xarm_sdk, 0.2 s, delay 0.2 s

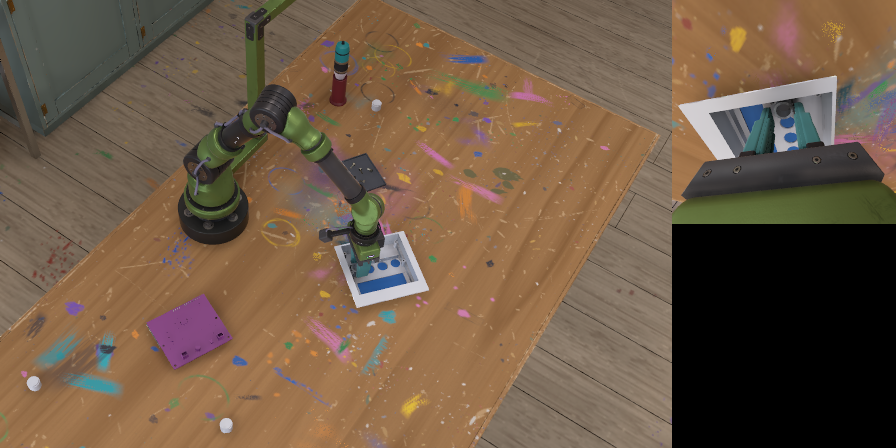R 377 74 32, 0 0 -100, -78 62 0, 30. Camera 841 -889 1657, -29 51 -81, 83 56 6
arm.set_servo_cartesian([377.1, 73.9, 32.2, -179.8, 0.1, -128.7])
arm.set_gripper_position(274)

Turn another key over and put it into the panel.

arm.set_servo_cartesian([377.3, 72.1, 44.7, -179.8, 0.2, -128.7])
arm.set_gripper_position(352)
